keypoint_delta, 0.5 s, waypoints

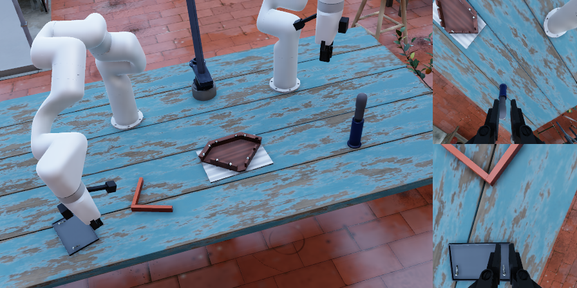R -434 1034 850, 13 98 14, 55 4 -83, 12. L 289 775 1269, 0 100 0, 43 0 90, 17. Camera 1113, -5 67 74, 100 7 0

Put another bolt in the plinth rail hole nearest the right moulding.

R430527462511498505518495511 L500500499500500502500500502
